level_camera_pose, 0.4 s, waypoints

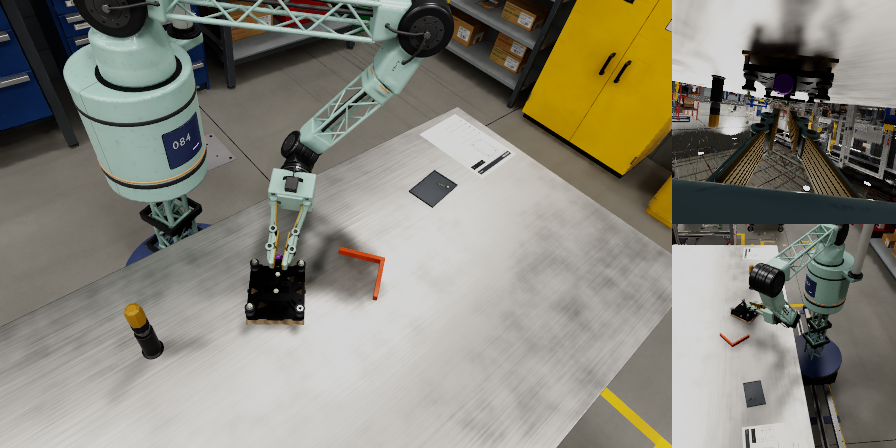R -55 908 640, -10 21 -97, 99 0 -10, 19. Base. Camera 1011, 7 76 64, 100 -9 0
R486727410490521403599500490019 B500500500

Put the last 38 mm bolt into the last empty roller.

R486725413490521403599500490019
